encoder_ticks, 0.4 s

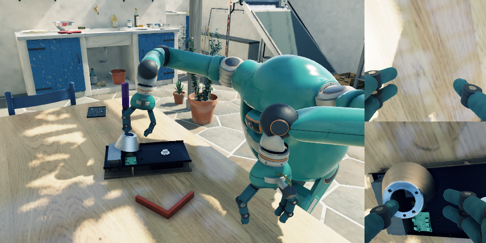R joints 101 83 -63 117 87 -85 -97, 511 -260 121, 20 -1 -98, -89 42 -19, 55, tips 0 -42 146, 12 31 147, -12 30 147. L joints 104 95 -68 116 -78 88 25, 456 330 133, 0 0 -100, 94 -35 0, 69, tips 0 44 146, 12 -42 146, -12 -43 146. Torso joints 366. Base. Camera 892 681 590, -48 -78 -39, -86 52 1
3199,2996,1328,3376,3042,1080,948,55,0,-42,146,12,31,147,-12,30,147,3226,3134,1275,3363,1159,3051,2337,69,0,44,146,12,-42,146,-12,-43,146,366,0,0,2048

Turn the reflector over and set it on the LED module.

3197,2996,1328,3376,3044,1081,946,35,0,-30,145,12,22,146,-12,22,146,3226,3133,1275,3363,1159,3051,2338,70,0,44,146,12,-43,146,-12,-43,146,366,0,0,2048
